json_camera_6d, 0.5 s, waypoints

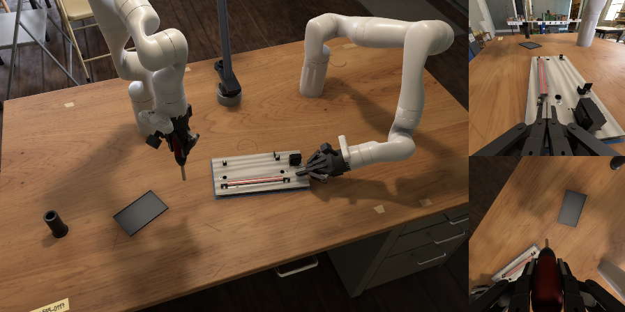R -149 -25 1080, 0 64 77, -85 -40 33, 32. L 224 50 1323, -91 27 31, -1 -78 63, 0. Camera 1109, 0 -63 -77
{"right": {"position": [-0.149, -0.025, 1.080], "rotation": [-0.522, 0.659, -0.542, -0.853, -0.402, 0.333], "gripper": 0.032}, "left": {"position": [0.224, 0.050, 1.323], "rotation": [-0.416, -0.568, -0.711, -0.014, -0.777, 0.629], "gripper": 0.000}}

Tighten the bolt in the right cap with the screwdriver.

{"right": {"position": [0.044, -0.044, 1.133], "rotation": [-0.718, 0.542, -0.437, -0.696, -0.553, 0.458], "gripper": 0.000}, "left": {"position": [0.224, 0.050, 1.323], "rotation": [-0.415, -0.568, -0.711, -0.014, -0.777, 0.630], "gripper": 0.000}}
